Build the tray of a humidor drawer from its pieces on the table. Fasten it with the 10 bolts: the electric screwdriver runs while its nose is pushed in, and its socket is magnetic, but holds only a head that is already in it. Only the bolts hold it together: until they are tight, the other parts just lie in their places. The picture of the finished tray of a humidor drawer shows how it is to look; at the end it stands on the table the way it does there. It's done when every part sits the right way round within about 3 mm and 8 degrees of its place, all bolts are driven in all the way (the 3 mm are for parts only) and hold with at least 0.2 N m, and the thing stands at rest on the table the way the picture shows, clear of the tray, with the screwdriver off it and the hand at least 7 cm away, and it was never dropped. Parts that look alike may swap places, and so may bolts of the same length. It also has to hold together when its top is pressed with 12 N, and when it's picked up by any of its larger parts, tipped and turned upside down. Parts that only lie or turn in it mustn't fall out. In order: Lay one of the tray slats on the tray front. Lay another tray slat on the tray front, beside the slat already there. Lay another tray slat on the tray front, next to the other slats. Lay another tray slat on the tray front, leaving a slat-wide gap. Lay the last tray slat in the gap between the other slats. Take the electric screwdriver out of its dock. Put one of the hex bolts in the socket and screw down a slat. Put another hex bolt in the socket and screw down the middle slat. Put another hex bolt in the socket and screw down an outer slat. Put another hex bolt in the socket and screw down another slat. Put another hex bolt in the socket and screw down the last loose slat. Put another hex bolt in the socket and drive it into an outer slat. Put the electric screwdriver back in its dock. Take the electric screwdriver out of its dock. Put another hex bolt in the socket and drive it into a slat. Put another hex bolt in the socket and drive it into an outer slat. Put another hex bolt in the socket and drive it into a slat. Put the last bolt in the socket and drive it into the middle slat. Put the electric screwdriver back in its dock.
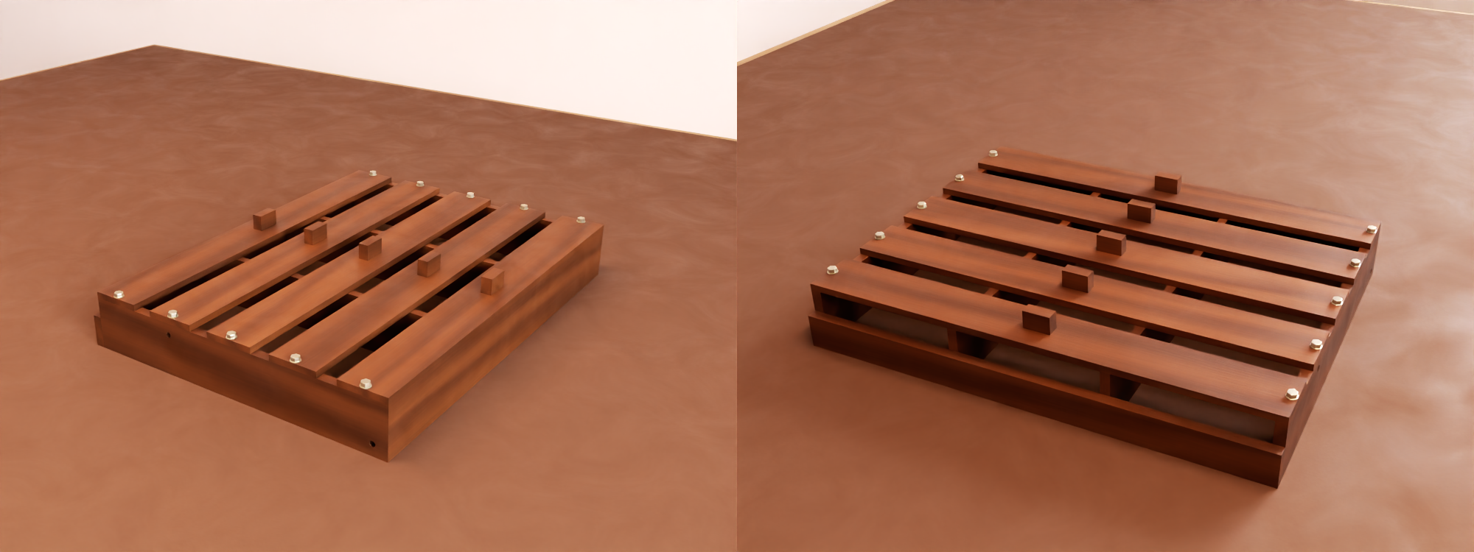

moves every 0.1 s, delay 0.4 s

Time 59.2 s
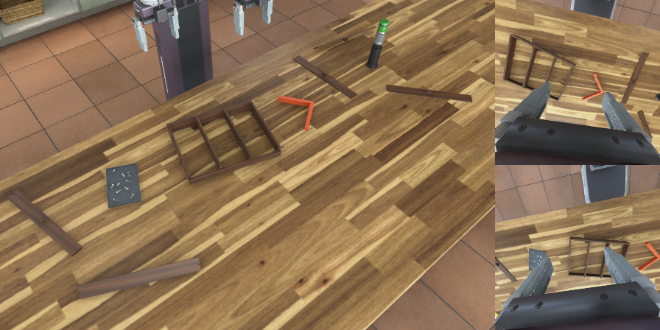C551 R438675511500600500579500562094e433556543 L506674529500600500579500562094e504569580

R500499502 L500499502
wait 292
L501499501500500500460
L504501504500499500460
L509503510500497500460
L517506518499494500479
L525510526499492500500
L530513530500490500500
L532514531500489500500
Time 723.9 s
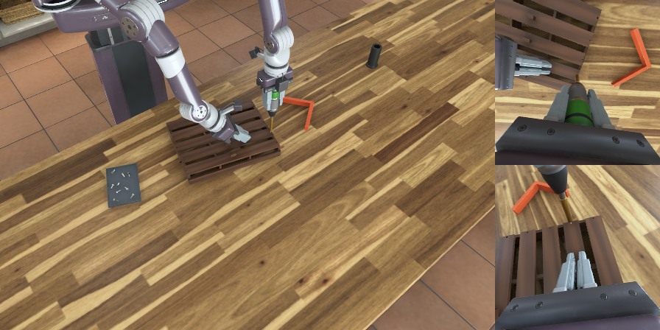C551 R501741478564574523535500406008e435637481 L521714487499600501586500551033e500595511

L498498502
hold
L499499500
L499500500
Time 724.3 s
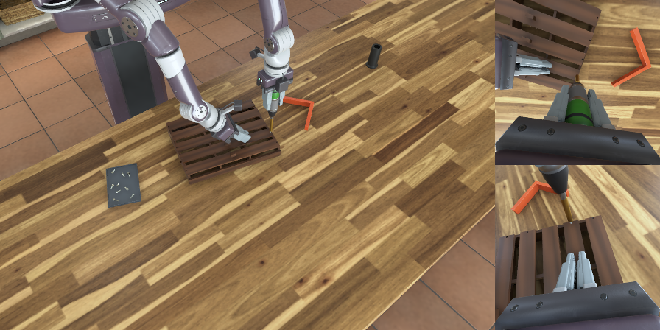C551 R501741478564574523535500406008e435637481 L521714487499600502586500551033e500595511

L499501500
L499502501
L499503501
hold
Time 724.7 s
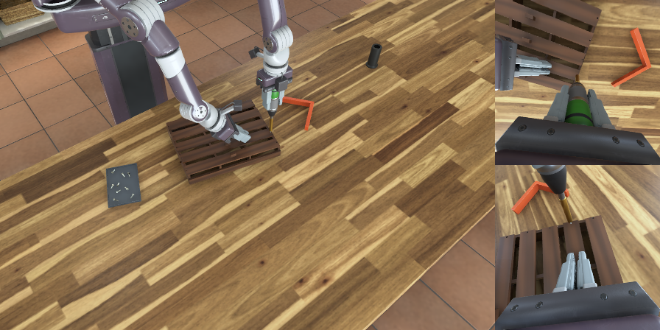C551 R501741478564574523535500406008e435637481 L521714487500600501586500551033e500595511

L499502500
hold
hold
L499503501
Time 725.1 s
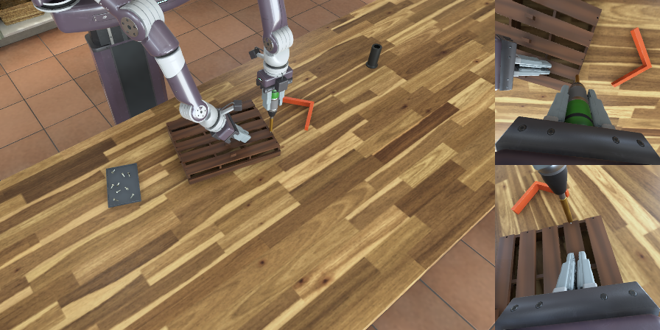C551 R501741478564573523535499406008e435638481 L521714487499600501586500551033e500595511

hold
hold
hold
hold
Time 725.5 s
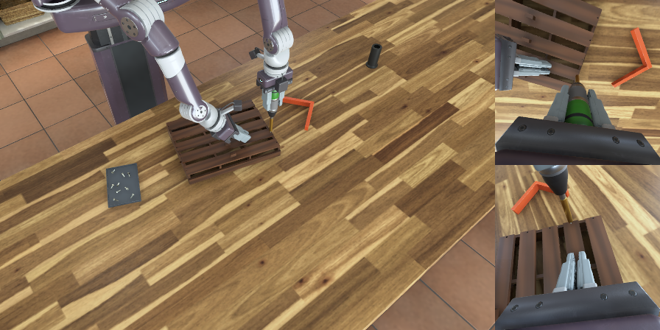C551 R501741478564573523535499406008e435638481 L521714487499600501586500551033e500595511

hold
hold
hold
hold
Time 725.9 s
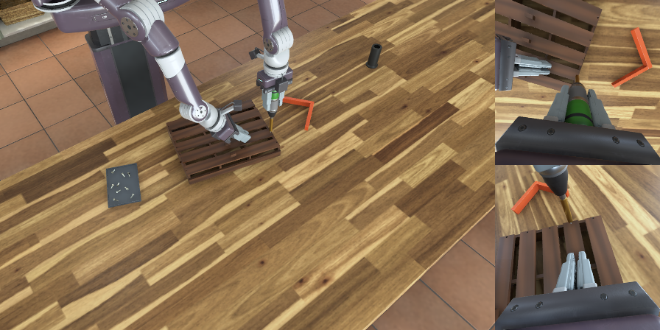C551 R501741478564573523535499406008e435638481 L521715487499600501586500551033e500596511

hold
hold
hold
hold
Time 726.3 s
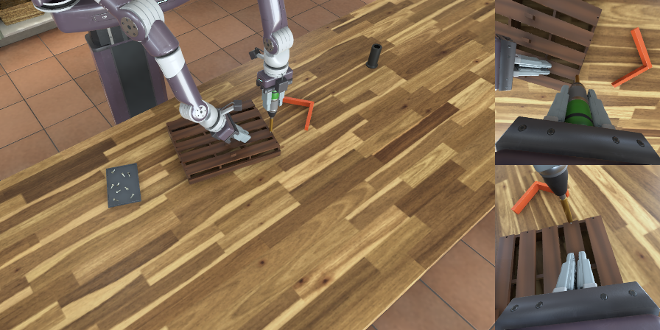C551 R501741478564573523535499406008e435638481 L521715487499600501586500551033e500596511

hold
hold
hold
hold
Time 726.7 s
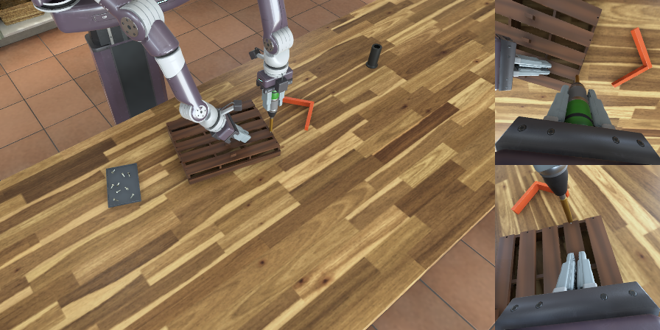C551 R501741478564573523535499406008e435638481 L521715487499600501586500551033e500596511

hold
hold
hold
hold
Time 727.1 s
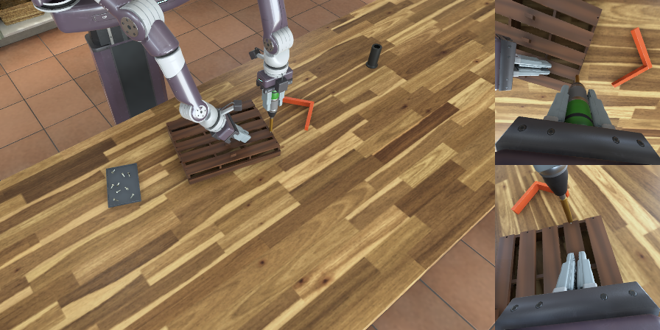C551 R501741478564573523535499406008e435638481 L521715487499600501586500551033e500595511

hold
hold
L499503502
hold
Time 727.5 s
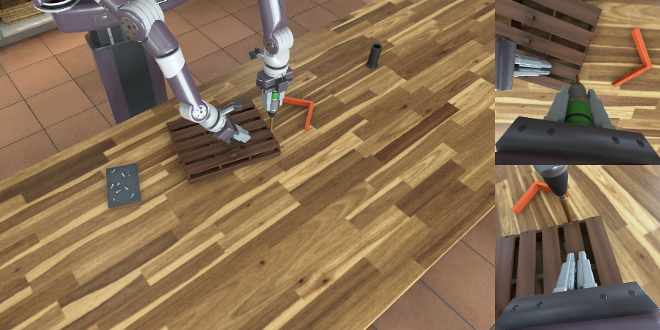C551 R501741478564573523535499406008e435638481 L521715487499600501586500551033e500595511

hold
hold
hold
hold
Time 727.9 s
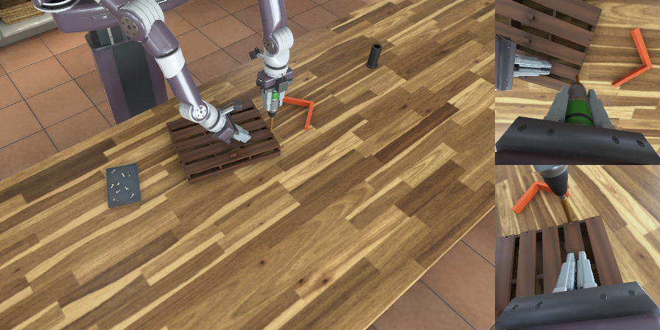C551 R501741478564573523535499406008e435638481 L521715487499600501586500551033e500596511

L499503501
hold
hold
hold
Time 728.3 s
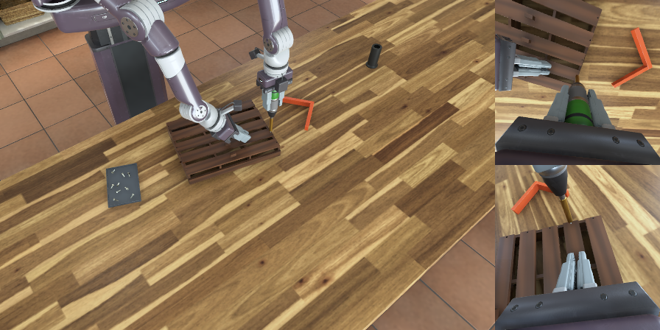C551 R501741478564573523535499406008e435638481 L521715487499600501586500551033e500595511

hold
L499503501
hold
hold
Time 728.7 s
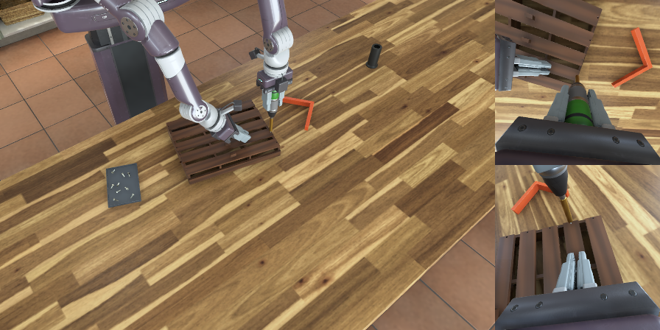C551 R501741478564573523535499406008e435638481 L521715487499600501586500551033e500596511

hold
L499503501
L499504501
hold
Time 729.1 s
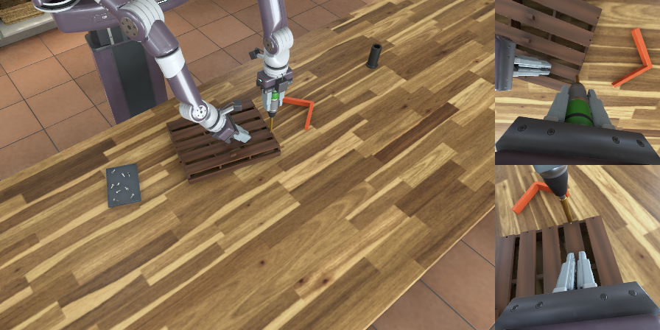C551 R501741478564573523535499406008e435638481 L521715487499600501586500551033e500596511

hold
L498503501
hold
hold
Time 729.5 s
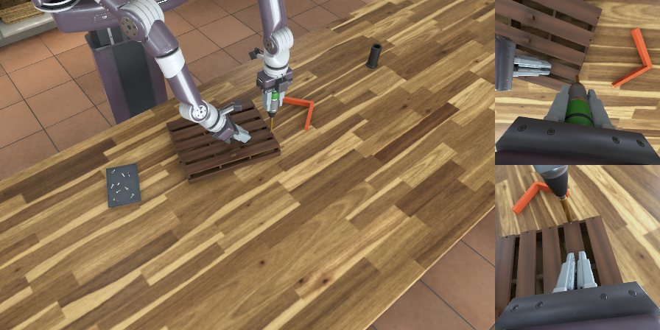C551 R501741478564573523535499406008e435638481 L521715487499600501586500551033e500596511

hold
hold
L499504501
hold
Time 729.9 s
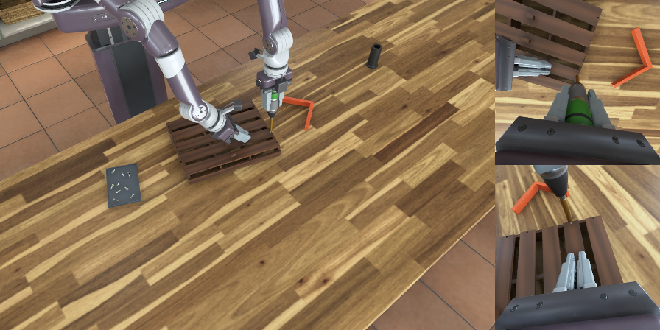C551 R501741478564573523535499406008e435638481 L521715487500600501586500551033e500596511

hold
hold
hold
hold
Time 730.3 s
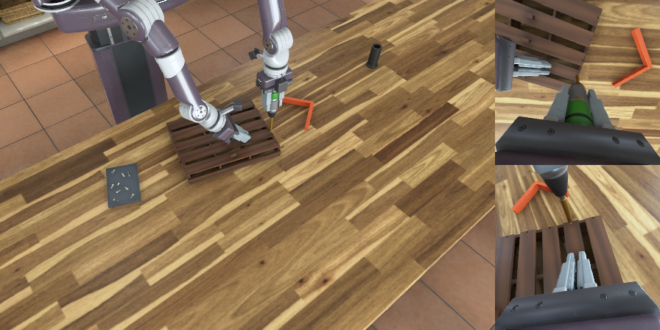C551 R501741478564573523535499406008e435638481 L521715487500600501586500551033e500596511

L499505501
hold
hold
hold
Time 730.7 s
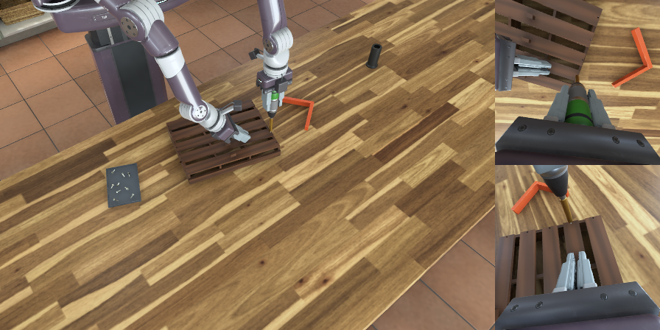C551 R501741478564573523535499406008e435638481 L521715487499600501586500551033e500596511

hold
L499503502
L499501502
L499500502
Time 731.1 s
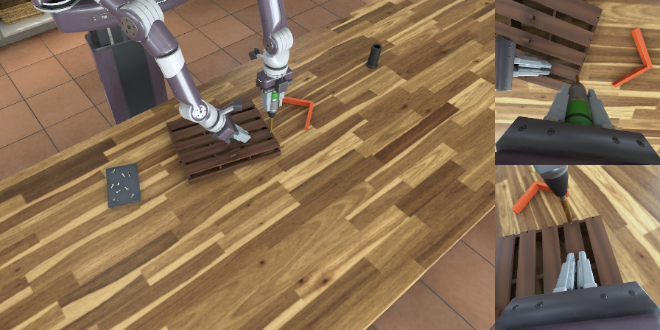C551 R501741478564573523535499406008e435638481 L521715487499600501586500551033e500596511

L499501501
hold
hold
hold
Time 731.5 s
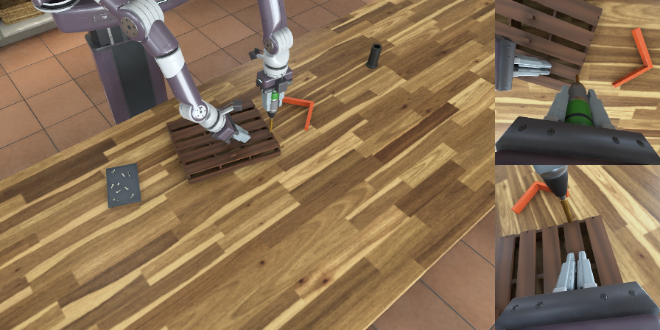C551 R501741478564574523535500406008e435637481 L521715487499600501586500551033e500596511

hold
hold
hold
hold
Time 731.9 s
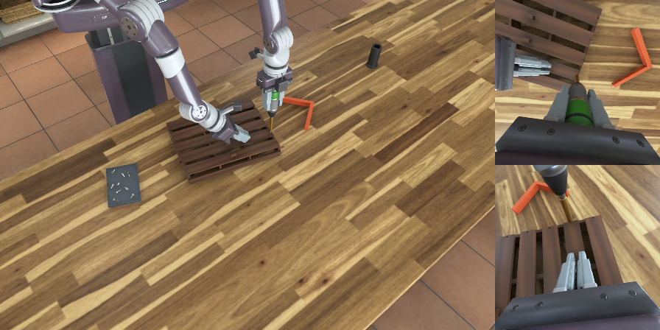C551 R501741478564574523535500406008e435637481 L521714487499600501586500551033e500595511

hold
hold
hold
hold
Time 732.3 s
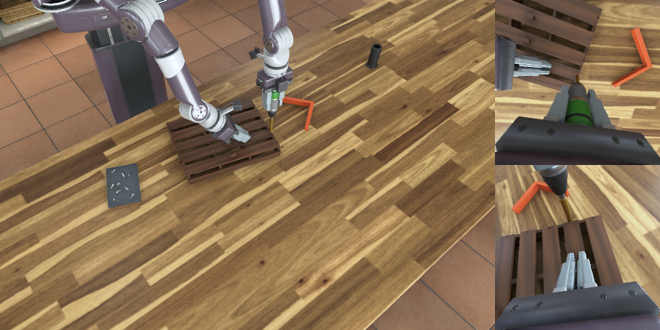C551 R501741478564574523535500406008e435637481 L521714487499600501586500551033e500595511

hold
hold
L499501501
L499500501
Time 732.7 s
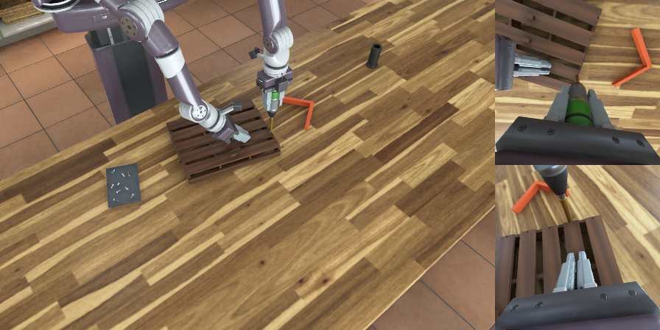C551 R501741478564574523535500406008e435637481 L521714487499600501586500551033e500595511

L498500501
hold
hold
hold
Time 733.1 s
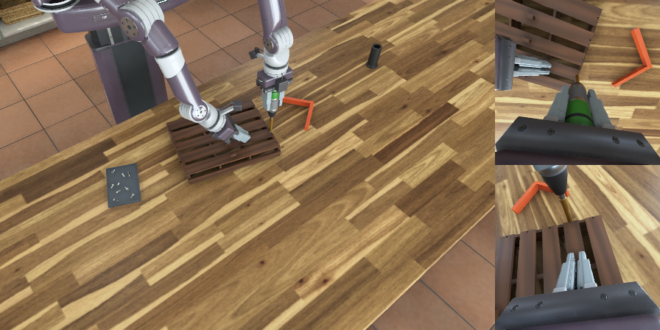C551 R501741478564574523535500406008e435637481 L521714487499600501586500551033e500595511

hold
hold
hold
L499501501
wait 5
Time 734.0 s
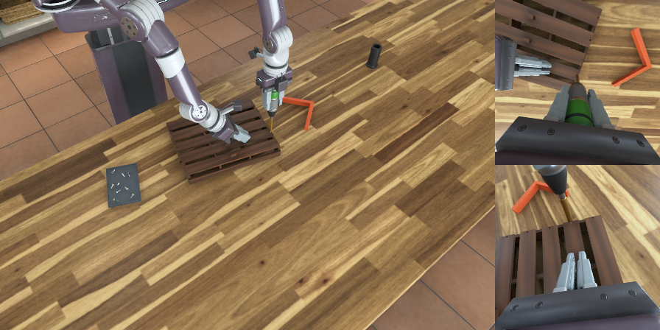C551 R501741478564574523535500406008e435637481 L521714487500600501586500551033e500595511

hold
L499500501
L499499501
hold
hold
L498499500
hold
L499499500
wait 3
